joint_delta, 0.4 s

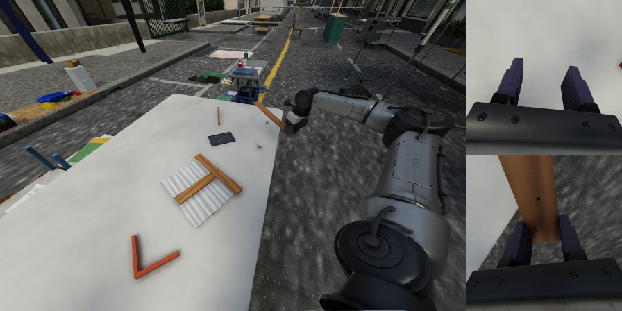R joints 54 105 -64 84 103 -76 7, 307 -740 151, 13 1 -99, -45 -89 -7, 37. L joints 67 74 -48 136 69 -90 57, 436 329 239, 57 0 -82, 0 -100 0, 52. Torso joints 208. Base. Head -57 45. Camera 204 -68 600, 39 -59 -71, -84 -54 0

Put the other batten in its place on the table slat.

R473432532280474425403490 L505498503498505495499500 T496 B500500500 E500500
